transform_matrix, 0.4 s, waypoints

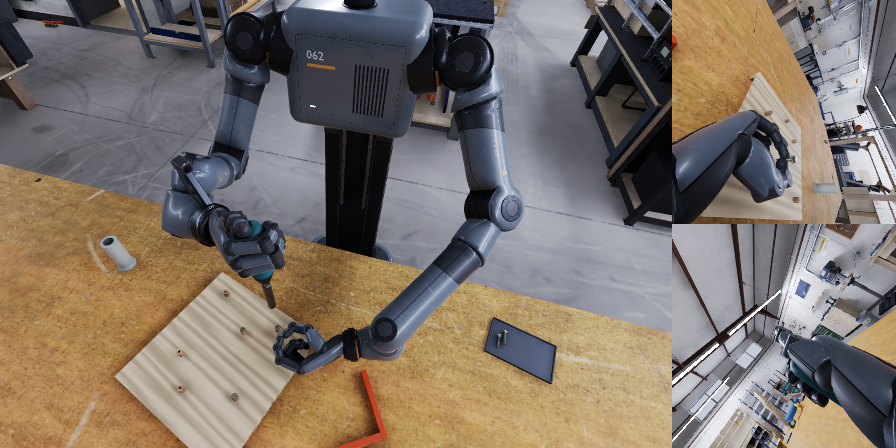R 529 22 1211, -30 93 23, 95 27 14, 0, tips 69 94 79, 24 43 83, 6 39 78, -12 33 71. L 548 -32 868, -29 -95 9, -85 30 43, 0, tips 17 -39 107, 24 -52 109, 6 -44 70, -13 -41 62. Base. Camera 780 136 1542, -63 -15 -76, -25 97 2
right matrix: -0.066 0.953 -0.296 0.529 -0.262 0.270 0.927 0.022 0.963 0.139 0.232 1.211; gripper: 0.000; thumb: 0.069 0.094 0.079; index: 0.024 0.043 0.083; middle: 0.006 0.039 0.078; ring: -0.012 0.033 0.071
left matrix: 0.440 -0.848 -0.294 0.548 -0.050 0.304 -0.951 -0.032 0.896 0.434 0.091 0.868; gripper: 0.000; thumb: 0.017 -0.039 0.107; index: 0.024 -0.052 0.109; middle: 0.006 -0.044 0.070; ring: -0.013 -0.041 0.062
base: 0.000 0.000 0.000

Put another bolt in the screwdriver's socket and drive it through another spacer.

right matrix: -0.052 0.940 -0.336 0.527 -0.256 0.312 0.915 0.022 0.965 0.134 0.225 1.200; thumb: 0.066 0.095 0.079; index: 0.024 0.043 0.078; middle: 0.006 0.040 0.073; ring: -0.012 0.035 0.066
left matrix: 0.444 -0.838 -0.319 0.548 -0.072 0.321 -0.944 -0.032 0.893 0.442 0.083 0.868; thumb: 0.018 -0.042 0.106; index: 0.024 -0.049 0.107; middle: 0.006 -0.044 0.069; ring: -0.013 -0.041 0.061
base: 0.000 0.000 -0.001
